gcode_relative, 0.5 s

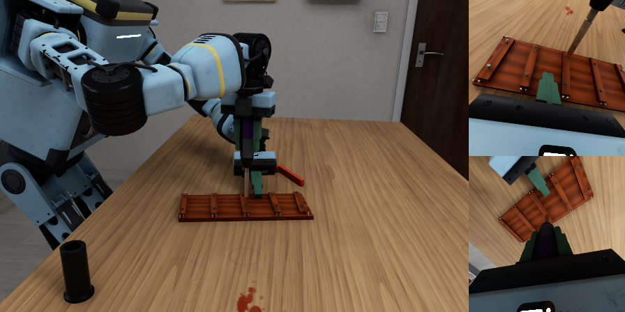R 509 -231 167, 0 1 -100, 98 -20 0, 30. L 532 -165 23, 17 -85 -50, -98 -19 -1, 0. Base. Camera 581 -1079 431, -11 94 -32, 99 12 1

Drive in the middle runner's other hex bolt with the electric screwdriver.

T1 G91 G1 X0.7 Y-5.6 Z-2.5 A0.0 B0.0 C0.0 S0.0
T2 G91 G1 X0.0 Y0.0 Z0.0 A0.0 B0.0 C0.0 S0.1
